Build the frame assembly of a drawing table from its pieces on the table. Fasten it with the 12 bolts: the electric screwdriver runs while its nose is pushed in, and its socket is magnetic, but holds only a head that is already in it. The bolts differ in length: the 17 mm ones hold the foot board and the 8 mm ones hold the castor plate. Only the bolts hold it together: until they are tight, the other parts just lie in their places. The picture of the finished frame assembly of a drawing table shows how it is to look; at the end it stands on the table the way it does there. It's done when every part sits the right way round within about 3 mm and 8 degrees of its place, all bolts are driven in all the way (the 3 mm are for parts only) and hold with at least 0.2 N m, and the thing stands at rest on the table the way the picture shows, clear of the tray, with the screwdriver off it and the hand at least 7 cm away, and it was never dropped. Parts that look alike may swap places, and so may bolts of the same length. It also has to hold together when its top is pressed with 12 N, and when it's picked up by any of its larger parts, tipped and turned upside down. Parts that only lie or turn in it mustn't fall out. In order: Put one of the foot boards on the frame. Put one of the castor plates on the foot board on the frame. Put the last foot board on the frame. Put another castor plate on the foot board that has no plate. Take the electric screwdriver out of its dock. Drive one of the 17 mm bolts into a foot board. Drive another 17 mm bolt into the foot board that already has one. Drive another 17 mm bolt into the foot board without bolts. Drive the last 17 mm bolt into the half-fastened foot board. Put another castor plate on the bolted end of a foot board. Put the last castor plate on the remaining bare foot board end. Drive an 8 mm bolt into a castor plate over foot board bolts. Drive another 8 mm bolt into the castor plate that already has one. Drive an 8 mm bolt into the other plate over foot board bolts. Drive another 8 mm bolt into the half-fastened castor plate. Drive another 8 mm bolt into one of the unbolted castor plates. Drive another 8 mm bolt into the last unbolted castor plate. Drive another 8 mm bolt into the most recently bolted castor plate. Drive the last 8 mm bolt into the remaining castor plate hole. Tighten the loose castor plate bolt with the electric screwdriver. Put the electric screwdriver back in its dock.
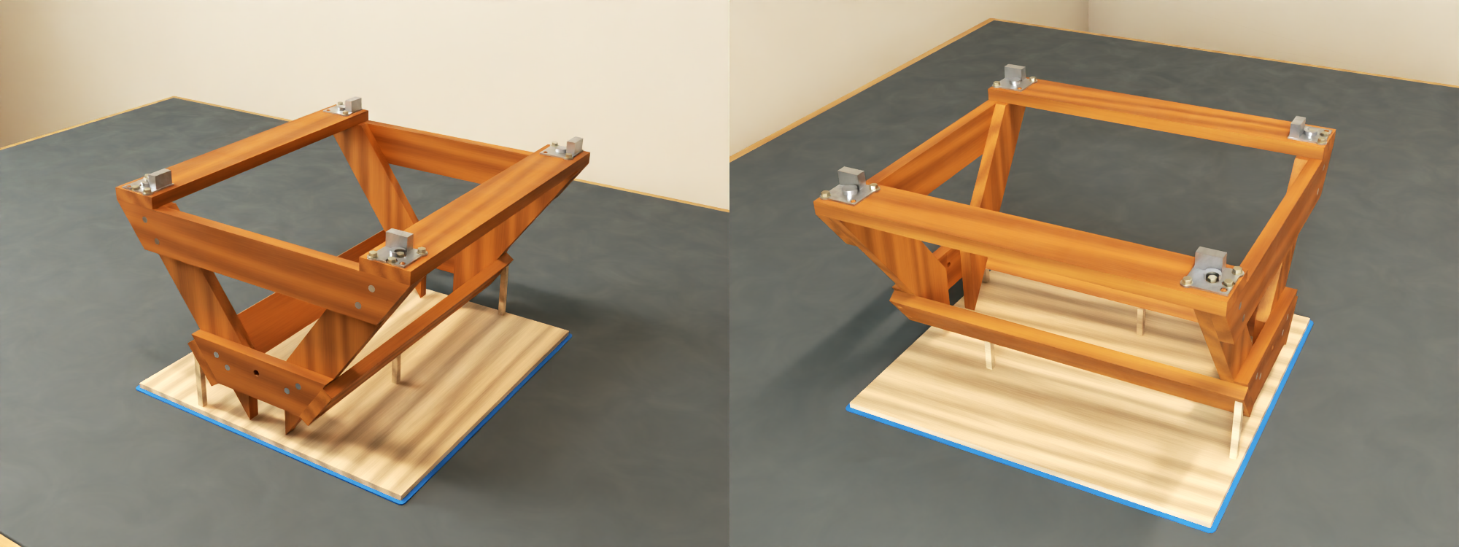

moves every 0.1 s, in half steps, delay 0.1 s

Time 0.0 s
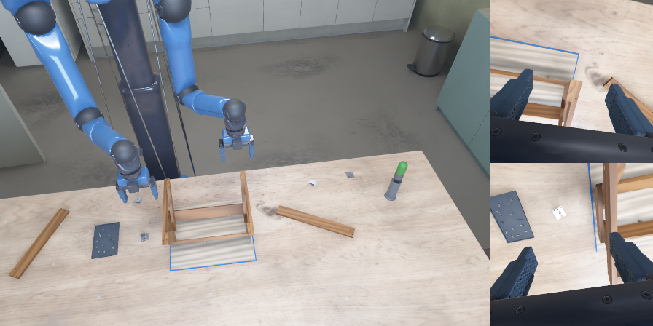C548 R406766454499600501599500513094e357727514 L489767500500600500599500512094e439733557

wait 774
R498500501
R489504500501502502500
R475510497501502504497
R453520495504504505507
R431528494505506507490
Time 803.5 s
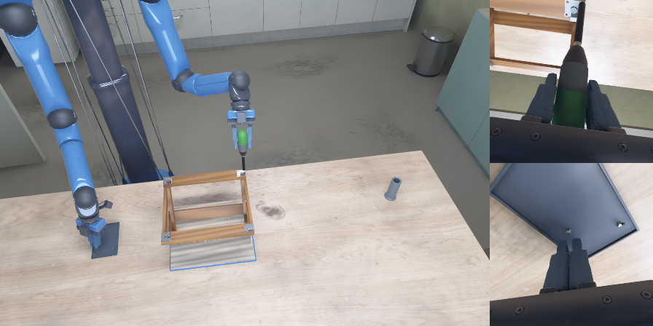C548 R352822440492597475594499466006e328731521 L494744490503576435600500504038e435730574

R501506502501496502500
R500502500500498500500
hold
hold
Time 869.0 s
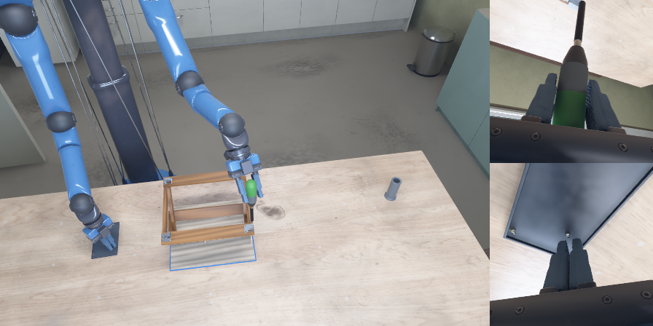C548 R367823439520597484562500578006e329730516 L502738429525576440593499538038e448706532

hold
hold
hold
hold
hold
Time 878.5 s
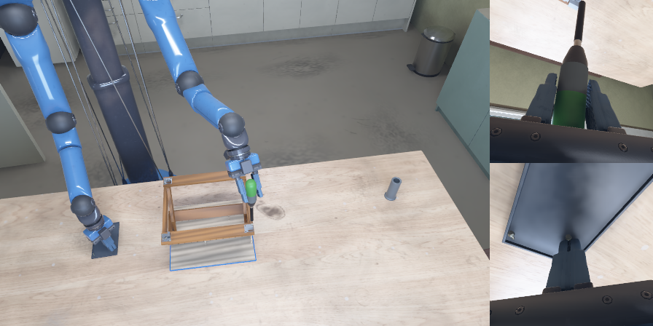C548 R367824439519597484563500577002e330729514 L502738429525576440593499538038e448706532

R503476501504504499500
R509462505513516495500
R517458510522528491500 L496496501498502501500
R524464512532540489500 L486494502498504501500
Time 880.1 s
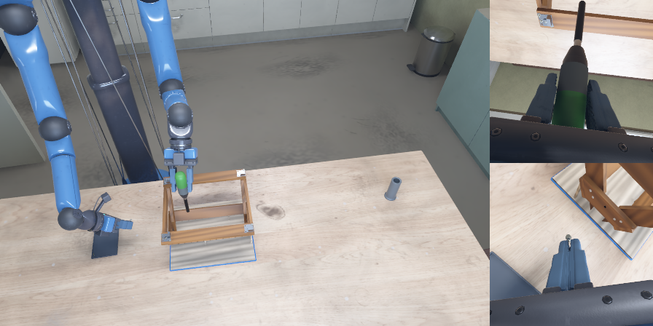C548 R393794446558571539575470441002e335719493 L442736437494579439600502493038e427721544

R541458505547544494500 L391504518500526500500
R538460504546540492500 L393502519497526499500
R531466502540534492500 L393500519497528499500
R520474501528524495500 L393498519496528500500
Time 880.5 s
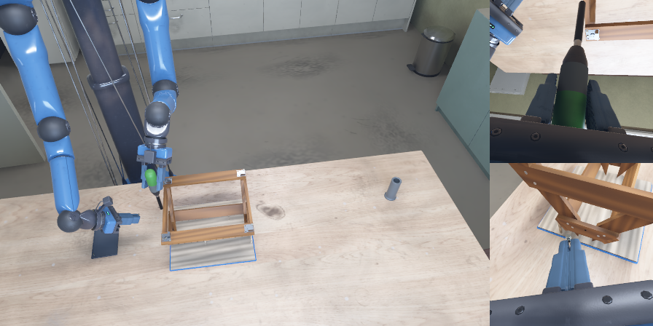C548 R401785447574554540552492415002e336718492 L418737441483578440596501473038e420724549

R512484502518514497500 L404502519494524500500
L434518514496516500500
L464532508498510501500
R500500500500500500500 L487532505498504501500
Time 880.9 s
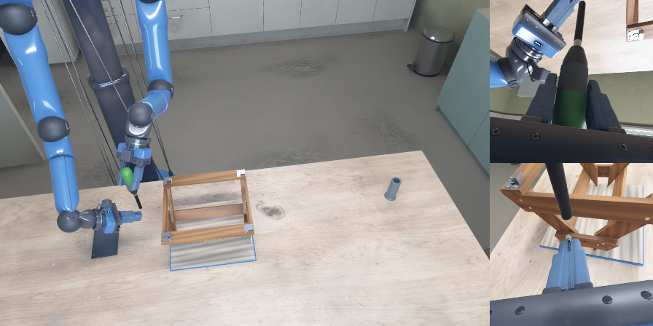C548 R402783447577550540547499412002e335718492 L402742444474576441592500460038e416726553

L497524503
L501512502
hold
hold
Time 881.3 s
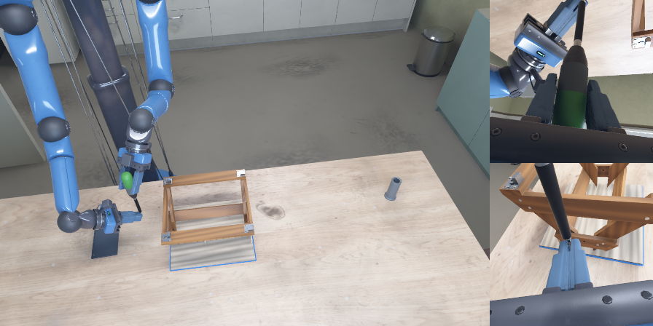C548 R403783447577550540547499412002e335718492 L402744444475576441592500461038e416727555

hold
hold
hold
hold
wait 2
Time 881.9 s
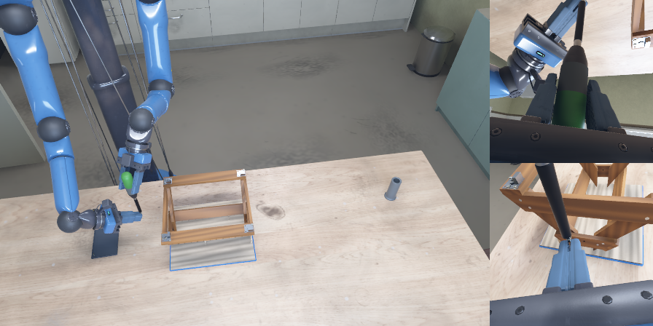C548 R403783447577550540547499412002e335718492 L402744444475576441592500461038e416727555

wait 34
L500498500
L502500499
hold
L501500502
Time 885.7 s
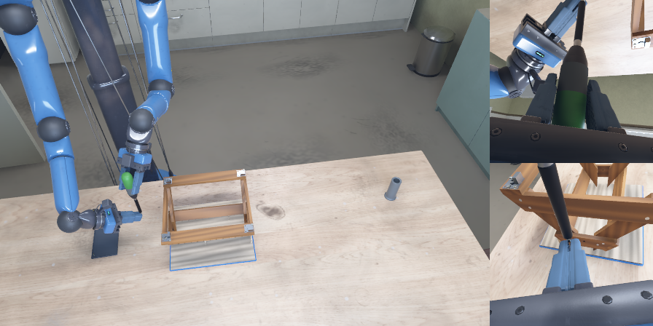C548 R403783447577550540547499412002e335718492 L402745444475576441592500461038e416727554

L499500503
L499502503
hold
L501500502
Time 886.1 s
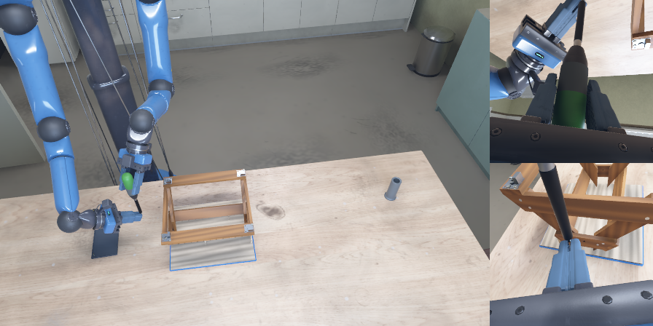C548 R403783447577550540547499412002e335718492 L402745444475576440592500461038e416727555

hold
L501500502
L499500503500502500500
L499498503500508500500
L499498503500510500500
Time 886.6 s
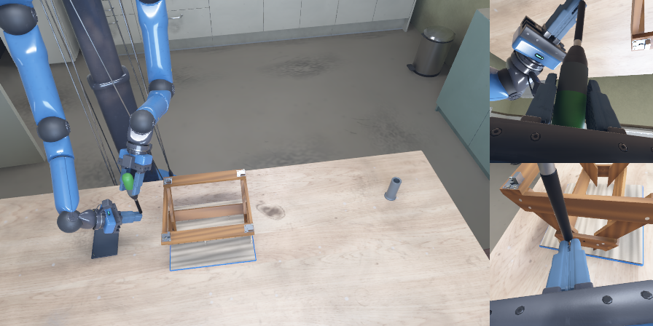C548 R403783447577550540547499412002e335718492 L402746444473576441591500458038e416727555

L499498503500510500500
L499498503500512500500
L499498503501512502500
L498498501501508502500
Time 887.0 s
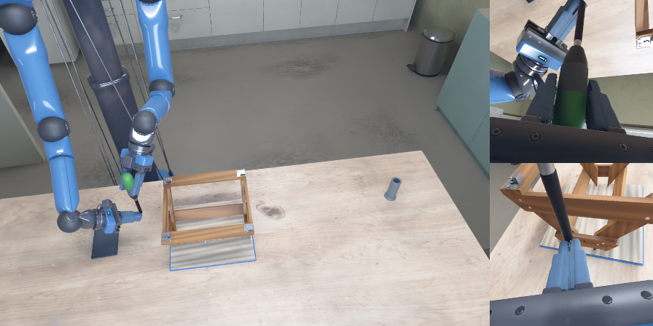C548 R403783447577550540547499412002e335718492 L402746444469576443587500451038e417726554

hold
hold
L499498503500500500500
hold
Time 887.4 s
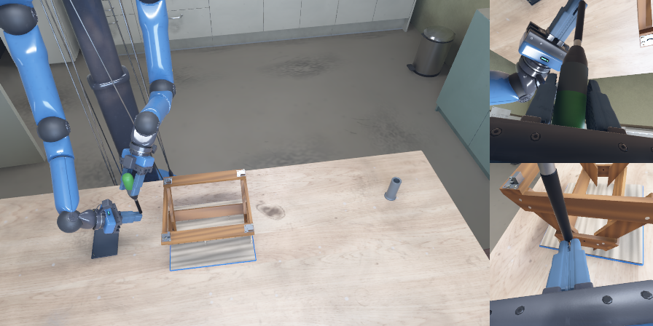C548 R402783447577550540547499412002e335718492 L402746444467576444586500449038e418726553

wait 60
R501498502500500500514
R501498502500500500507
hold
hold
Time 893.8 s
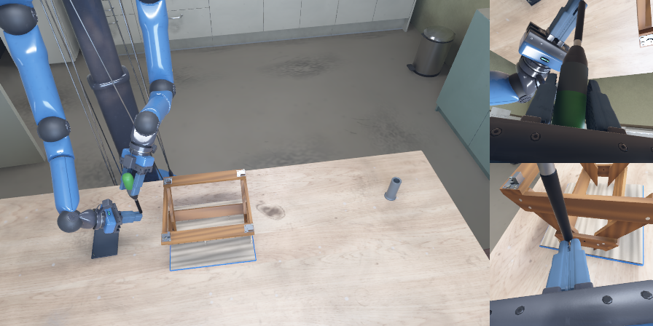C548 R403783447577550540547499412015e335718492 L402746445467576444586500449038e418726553

hold
R498500501
L500492500
L500482500
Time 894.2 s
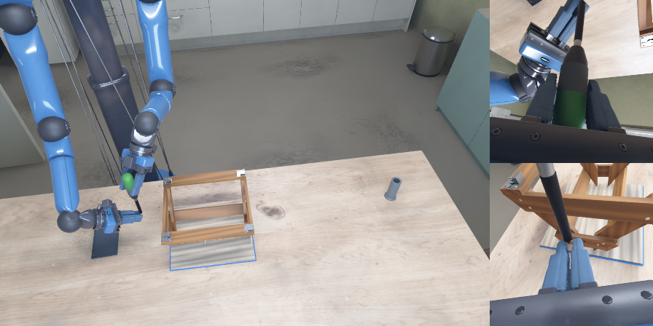C548 R403783447577550540547499412007e335718492 L402746444467576444586500449038e418726553

L506470500
L520458496500498500500
L539456491501496502500
L568464481501494502500
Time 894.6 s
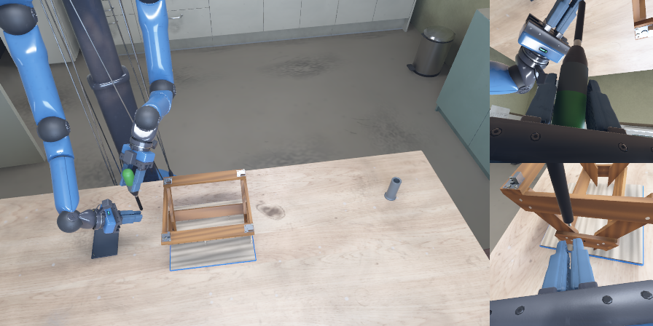C548 R402783447577550540547499412007e335718492 L406738443468576444587501451038e419724550

R497502499499500503500 L587476476501492502500
R490508497494498507500 L595484474501490504500
R476518495490496513503 L597490478501490504500
R454530488483492522503 L598494480503492501500
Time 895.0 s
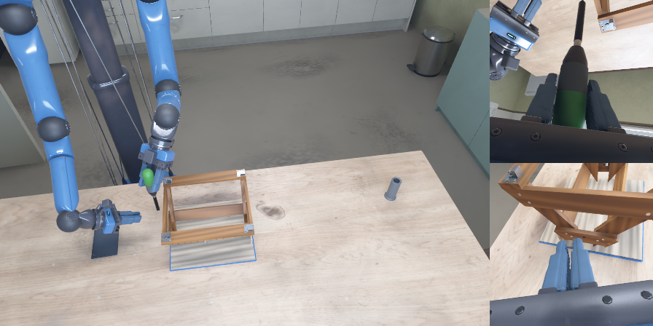C548 R399787446572558539549498413008e335719493 L429734437470576443590504457038e427720543

R434542481475490534503 L597496478503492501500
R419554475469488545496 L597496478503492501500
R408562470463488552495 L598496480501492502500
R404564470459488553500 L599496479501492502500
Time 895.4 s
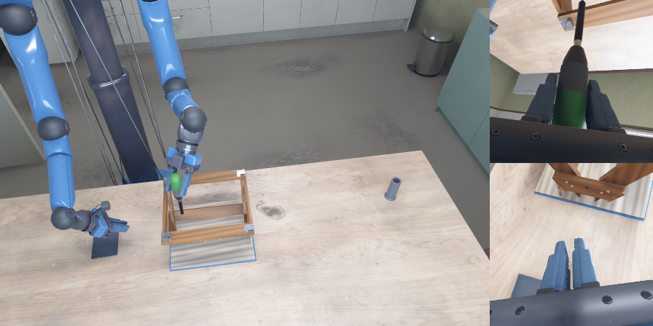C548 R380799440544586526558495418001e333722497 L451734431472577443592506462038e437714537

R404560470459488553493 L599496479500492500500
R403556472458488556500 L598494480499492498500
R403550472458488556500 L598494480499490498500
R406544469459486553500 L598494480499490496500
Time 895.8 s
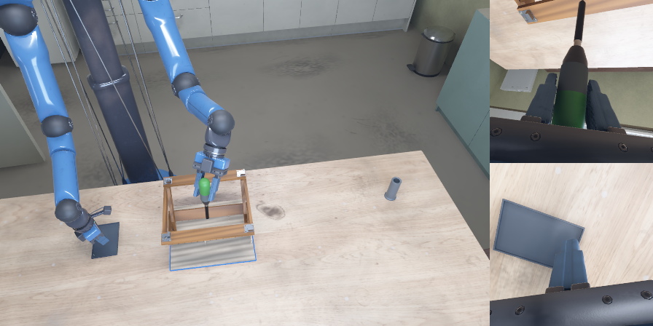C548 R361810434508600503566496425000e332726505 L470734427475577441594506467038e448704531

R417540471463486547500 L598494480498488494500
R441542481474488532500 L598496480498488494500
R466542490484492519500 L586504484498490494500
R488534496 L557520492498492494500
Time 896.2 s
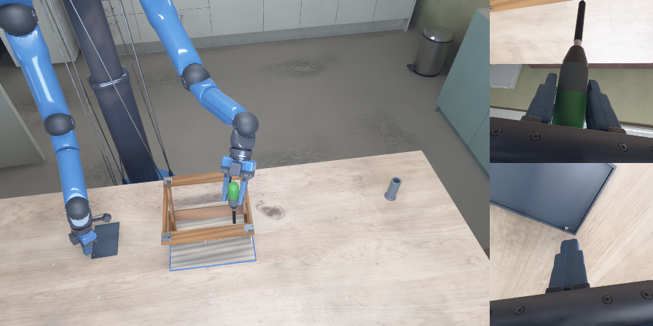C548 R347819430483597483572500431000e332727507 L491734422482577438597502475038e458692526

R497524499 L527532498499494496500
R500510500 L508528499
L500518500
L497508503
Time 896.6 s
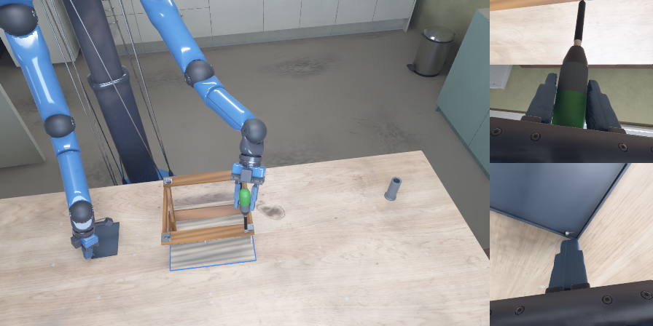C548 R347822429483597482572500431000e333726506 L495741422485576437597501477038e459690525

hold
hold
hold
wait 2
L498496501
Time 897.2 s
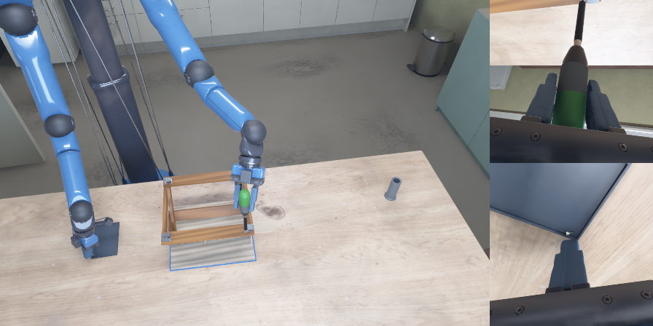C548 R347822429483597482572500431000e333726506 L495741422485577437597501477038e459690525

hold
hold
hold
hold
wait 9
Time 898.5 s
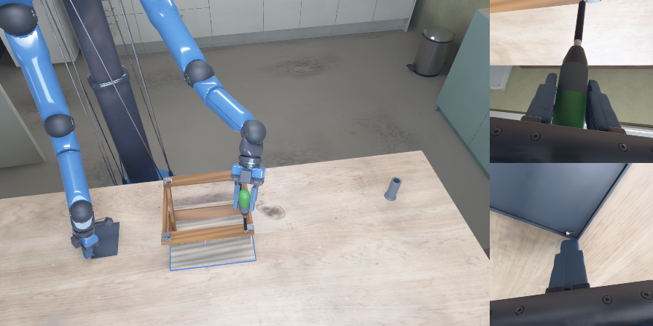C548 R347822429483597482572500431000e333726506 L495741422485577437597500477038e459690525

hold
hold
hold
hold
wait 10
